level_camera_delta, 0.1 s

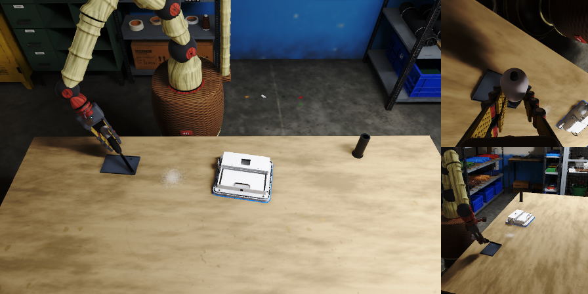R -444 1050 953, 41 90 -13, 81 -31 50, 29. Base. Camera 1893, 0 75 66, 100 0 0

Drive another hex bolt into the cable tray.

R500500501501500500471 B500500500
